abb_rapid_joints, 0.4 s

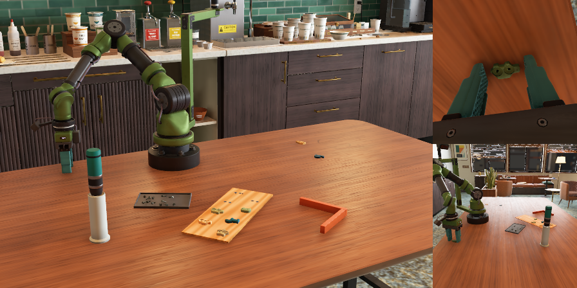R joints 25 -51 -111 124 -80 64 -142, -292 -175 16, 0 0 -100, -46 89 0, 46. Camera 664 -1599 605, -29 91 -30, 95 31 0
MoveAbsJ [24.9,-51.0,-110.6,124.1,-80.5,64.0,-141.6], vmax, fine, tool0;
g_MoveTo 45.6;

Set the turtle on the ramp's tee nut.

MoveAbsJ [24.4,-51.5,-111.3,124.1,-81.1,63.5,-141.0], vmax, fine, tool0;
